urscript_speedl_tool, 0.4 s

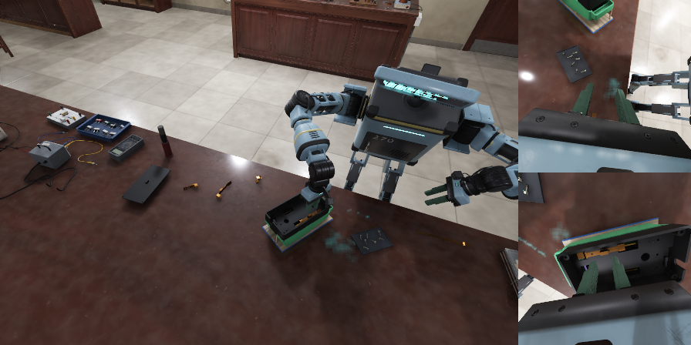R 225 859 643, 0 100 0, -82 0 -57, 26. L 667 791 640, -58 78 25, 38 -1 93, 40. Base. Camera 1009, 1 72 70, 100 -1 0

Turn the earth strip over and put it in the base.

speedl(in_tool([0.000, 0.001, -0.048, 0.00, 0.00, 0.00]), a=5) # right
rq_move(195) # right
speedl(in_tool([-0.221, 0.012, -0.042, 0.04, -0.54, -0.04]), a=5) # left
rq_move(163) # left
set_base([0.000, 0.000, 0.000])
